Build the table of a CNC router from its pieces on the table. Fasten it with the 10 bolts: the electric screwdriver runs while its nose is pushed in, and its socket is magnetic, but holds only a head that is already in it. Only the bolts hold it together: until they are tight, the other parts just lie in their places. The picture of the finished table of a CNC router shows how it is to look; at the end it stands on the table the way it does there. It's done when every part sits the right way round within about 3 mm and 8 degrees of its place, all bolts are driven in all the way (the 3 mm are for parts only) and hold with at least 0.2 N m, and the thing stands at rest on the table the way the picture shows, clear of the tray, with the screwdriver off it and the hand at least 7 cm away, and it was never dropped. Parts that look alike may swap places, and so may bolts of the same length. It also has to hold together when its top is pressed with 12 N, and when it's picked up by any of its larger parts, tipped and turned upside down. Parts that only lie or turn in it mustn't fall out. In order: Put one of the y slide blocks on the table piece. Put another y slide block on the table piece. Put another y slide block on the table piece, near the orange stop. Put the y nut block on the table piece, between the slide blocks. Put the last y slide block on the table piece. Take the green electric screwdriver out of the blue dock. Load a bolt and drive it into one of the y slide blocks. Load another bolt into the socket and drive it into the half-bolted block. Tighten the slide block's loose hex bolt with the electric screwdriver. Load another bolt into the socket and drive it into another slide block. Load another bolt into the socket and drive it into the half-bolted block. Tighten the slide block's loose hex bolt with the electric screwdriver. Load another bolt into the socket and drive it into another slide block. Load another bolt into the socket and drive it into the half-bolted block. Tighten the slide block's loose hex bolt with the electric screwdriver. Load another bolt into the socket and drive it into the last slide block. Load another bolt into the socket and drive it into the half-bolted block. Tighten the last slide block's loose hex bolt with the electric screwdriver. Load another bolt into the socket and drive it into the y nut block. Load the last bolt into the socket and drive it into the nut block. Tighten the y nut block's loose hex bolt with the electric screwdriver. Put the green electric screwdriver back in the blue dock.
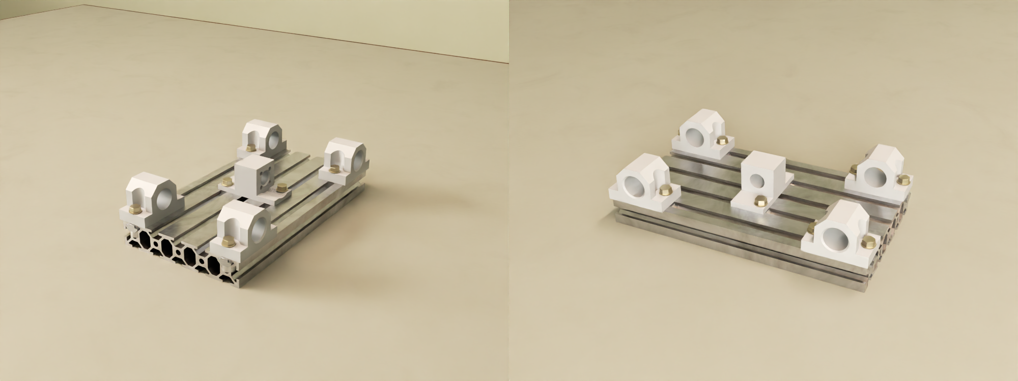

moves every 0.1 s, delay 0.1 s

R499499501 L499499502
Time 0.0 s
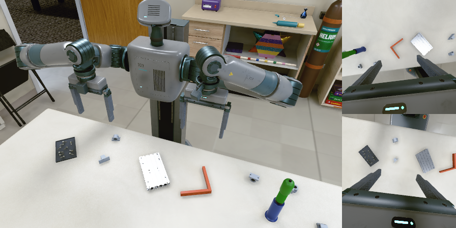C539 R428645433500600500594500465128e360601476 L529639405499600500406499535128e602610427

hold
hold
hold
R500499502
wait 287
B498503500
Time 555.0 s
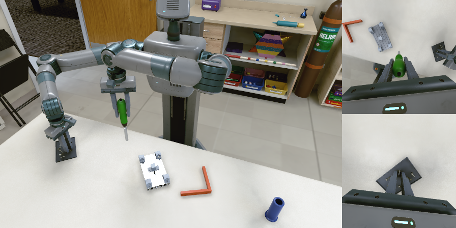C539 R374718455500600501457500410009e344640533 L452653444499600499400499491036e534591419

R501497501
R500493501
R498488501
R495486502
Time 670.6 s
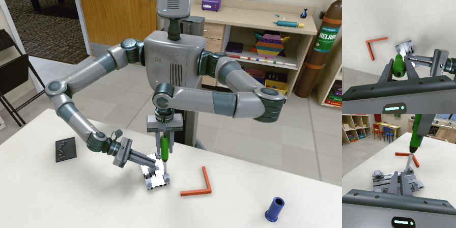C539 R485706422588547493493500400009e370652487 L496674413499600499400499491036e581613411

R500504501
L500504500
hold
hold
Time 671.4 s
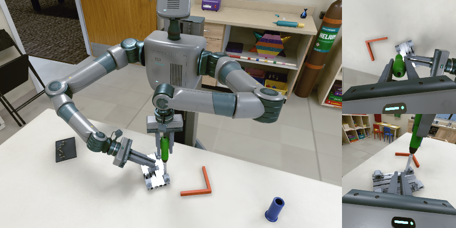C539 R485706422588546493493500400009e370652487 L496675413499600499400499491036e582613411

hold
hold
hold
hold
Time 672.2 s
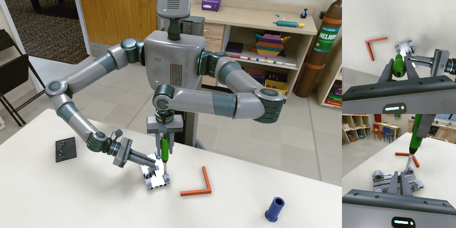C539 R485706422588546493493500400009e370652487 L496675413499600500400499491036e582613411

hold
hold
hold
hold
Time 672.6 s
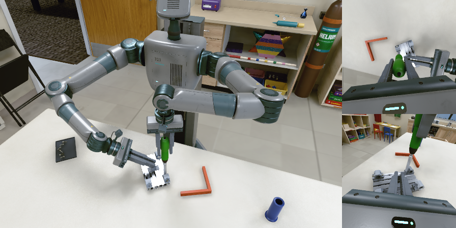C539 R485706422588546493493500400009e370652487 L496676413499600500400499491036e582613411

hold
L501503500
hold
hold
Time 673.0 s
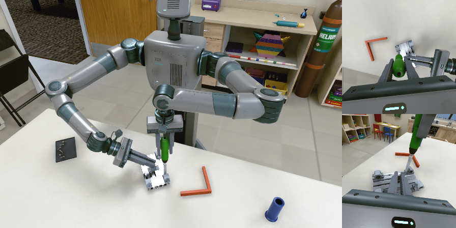C539 R485706422588546493493500400009e370652487 L496676413499600500400499491036e582614411

L500503500
hold
L501503500
L501503500
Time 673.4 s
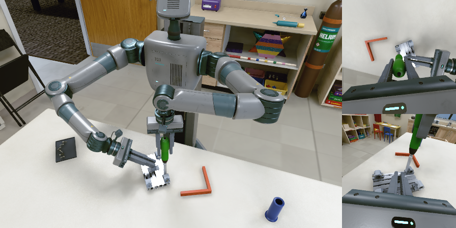C539 R485706422588547493493500400009e370652487 L496676413499600500400499491036e582614411

hold
R500504501
L500503500
hold
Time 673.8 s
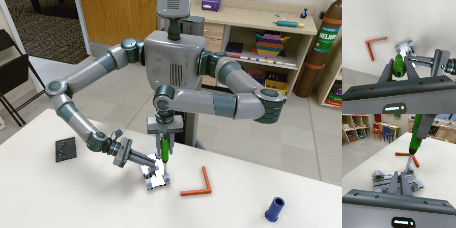C539 R485706422588546493493500400009e370652487 L496676413499600500400499491036e582614411

hold
L500503501
hold
hold
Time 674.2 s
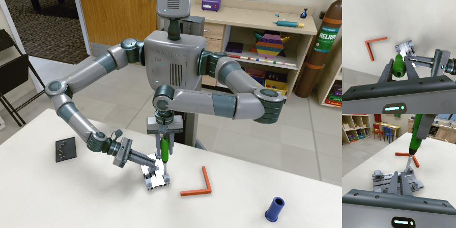C539 R485706422588546493493500400009e370652487 L496676413499600500400499491036e581614411

hold
R500503501
hold
L500503500
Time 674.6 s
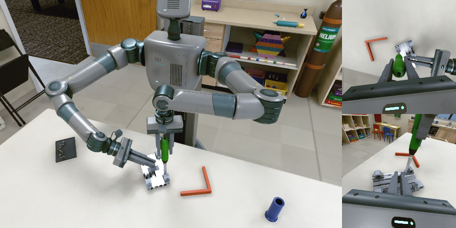C539 R485706422588546493493500400009e370652487 L496676413499600499400499491036e581614411

hold
hold
hold
L501503501
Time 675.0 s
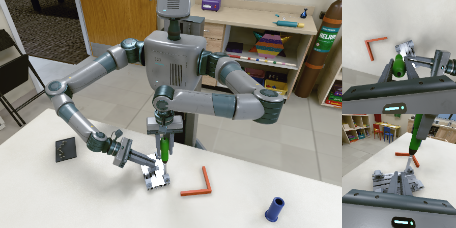C539 R485706422588546493493500400009e370652487 L496676413500600500400500491036e581614411

hold
hold
L501504500
hold
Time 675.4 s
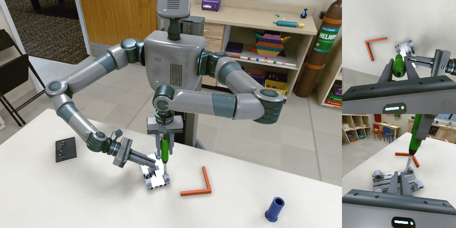C539 R485706422588546493493500400009e370652487 L496677413499600499400499491036e582614411

hold
R500504501
hold
hold
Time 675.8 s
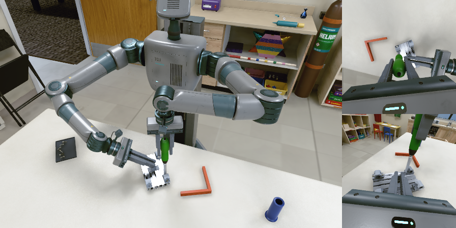C539 R485706422588546493493500400009e370652487 L496677413499600500400499491036e582614411

hold
hold
hold
hold
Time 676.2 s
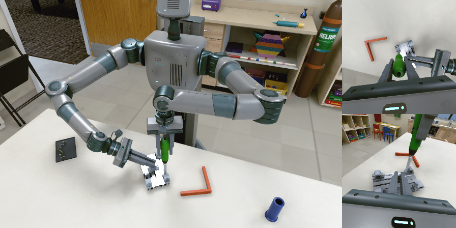C539 R485706422588546493493500400009e370652487 L496677413499600500400499491036e582614411

hold
hold
hold
hold
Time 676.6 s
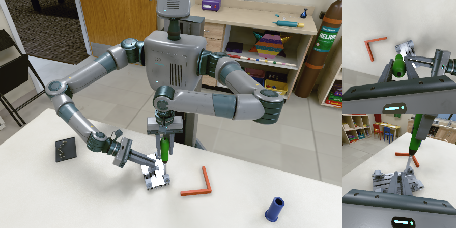C539 R485706422588546493493500400009e370652487 L496677413499600500400499491036e582614411

hold
hold
hold
hold
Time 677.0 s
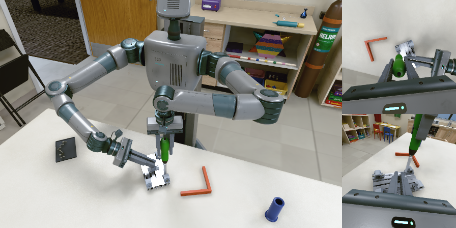C539 R485706422588546493493500400009e370652487 L496677413499600500400499491036e582614411

R500503501
hold
hold
hold
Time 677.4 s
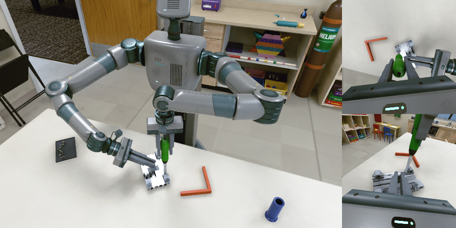C539 R485706422588546493493500400009e370652487 L496677413499600500400499491036e582614411

hold
hold
hold
hold
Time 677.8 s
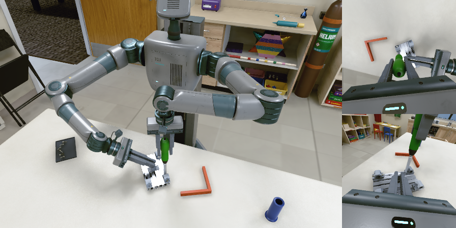C539 R485706422588546493493500400009e370652487 L496677413499600500400499491036e582614411

hold
hold
hold
hold
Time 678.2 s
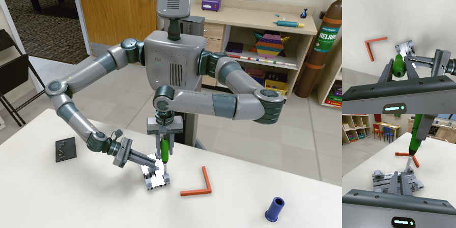C539 R485706422588546493493500400009e370652487 L496677413499600500400499491036e582614411

hold
hold
hold
hold
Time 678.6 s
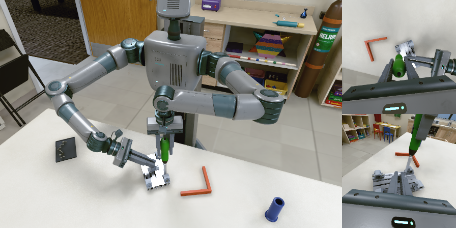C539 R485706422588547493493500400009e370652487 L496677413499600500400499491036e582614411

hold
hold
hold
R500504501
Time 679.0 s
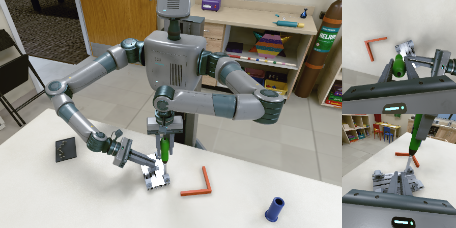C539 R485706422588547493493500400009e370652487 L496677413499600500400499491036e582614411

hold
hold
hold
hold
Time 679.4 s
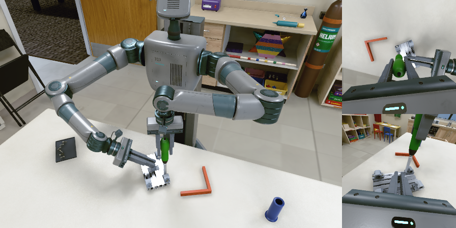C539 R485706422588546493493500400009e370652487 L496677413499600500400499491036e582614411

hold
hold
hold
L501502500
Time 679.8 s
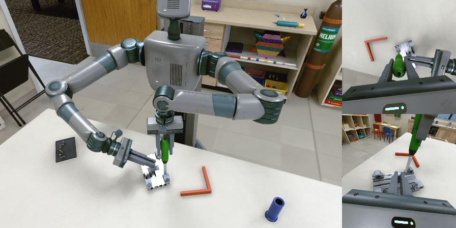C539 R485706422588546493493500400009e370652487 L496677413499600500400499491036e582614411

L500500501
L500497501
L500493501e498494501
R500503501 L499489500
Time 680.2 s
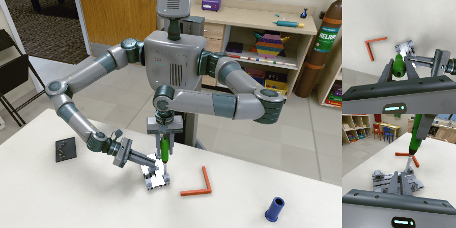C539 R485706422588546493493500400009e370652487 L496676413499600499400499491036e581614411

L500484500
R500503502 L500479499
L503483494
L506488487
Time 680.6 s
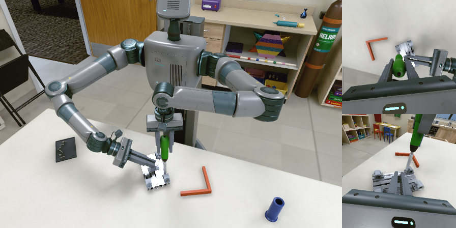C539 R485706422588546493493500400009e369652487 L496672413499600499400499491036e581611411

L508494480
L508498479
L506504484
R500504501 L504507491
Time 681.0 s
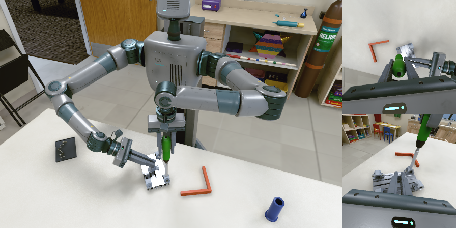C539 R485706422588547493493500400009e369652487 L499671406499600500400499491036e584611412

L502507496
L501506499
R500503502 L500506500
L500506501
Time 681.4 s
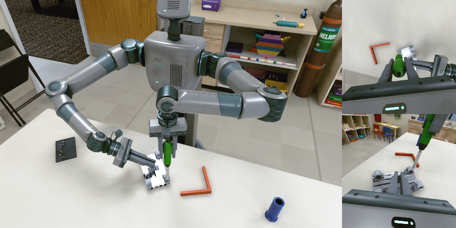C539 R485706422588546493493500400009e369652487 L499673405499600499400499491036e584613412

L500505501
L500504501
L501504501
R500504501 L501505501
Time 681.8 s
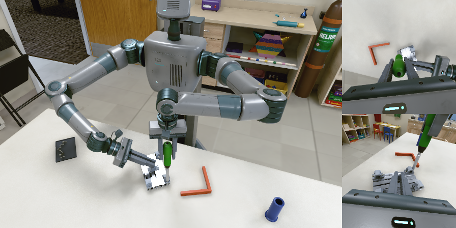C539 R485706422588547493493500400009e369652487 L499675405499600499400499491036e584614411

L500506501
hold
L500504500
hold
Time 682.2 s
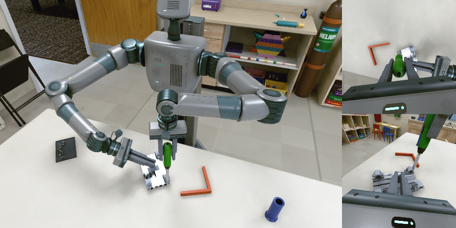C539 R485706422588546493493500400009e369652487 L499676405499600499400499491036e584614411

hold
hold
hold
hold
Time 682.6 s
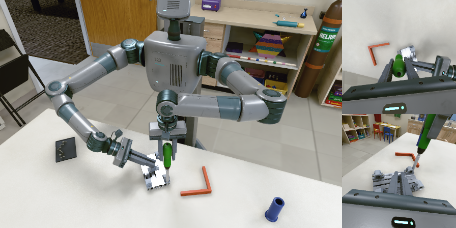C539 R485706422588546493493500400009e370653487 L499676405499600499400499491036e584615411

hold
R500503501 L501503501
hold
hold
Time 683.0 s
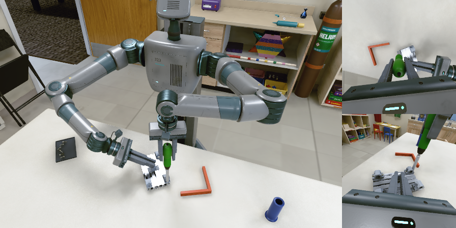C539 R485706422588546493493500400009e370652487 L499676405499600499400499491036e584615411

hold
hold
L500503501
hold
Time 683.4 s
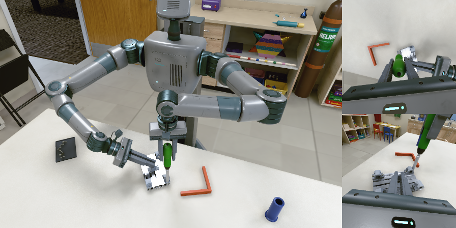C539 R485706422588546493493500400009e370652487 L499676405499600499400499491036e584615411

hold
hold
hold
hold
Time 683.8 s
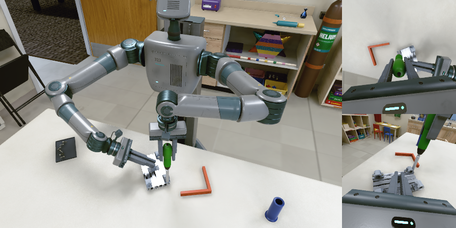C539 R485706422588547493493500400009e370652487 L499676405499600499400499491036e584615411

hold
L500503500
hold
L501503500
